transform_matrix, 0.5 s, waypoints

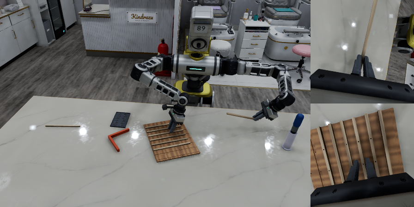R 437 -118 38, 13 -28 -95, -91 -41 0, 20. L 308 372 80, -19 -54 -82, -94 -13 30, 8. Base. Camera 1492 -57 940, -82 -12 -57, -15 99 0
right matrix: 0.387 -0.913 0.127 0.437 -0.868 -0.408 -0.284 -0.118 0.311 -0.001 -0.950 0.038; gripper: 0.020
left matrix: 0.272 -0.943 -0.189 0.308 -0.831 -0.131 -0.541 0.372 0.486 0.305 -0.819 0.080; gripper: 0.008
base: 0.000 0.000 0.000

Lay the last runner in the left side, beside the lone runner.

right matrix: 0.524 -0.808 0.269 0.437 -0.821 -0.563 -0.091 -0.065 0.225 -0.173 -0.959 0.099; gripper: 0.032
left matrix: 0.543 -0.806 -0.234 0.345 -0.682 -0.260 -0.684 0.263 0.490 0.531 -0.691 0.088; gripper: 0.000
